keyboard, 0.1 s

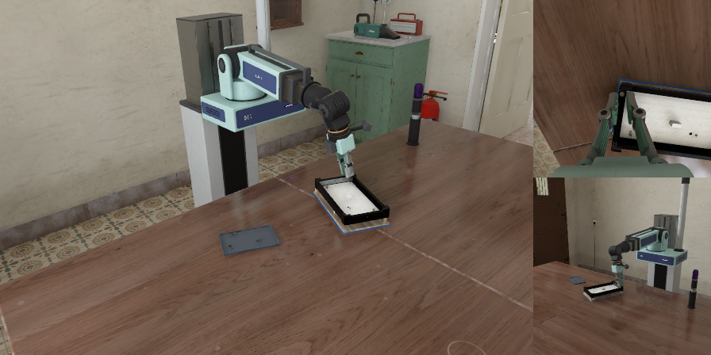R 222 593 1216, 22 97 11, 41 1 -91, 13. Base. Camera 658, -2 44 90, 100 5 0

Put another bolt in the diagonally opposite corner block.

> x1
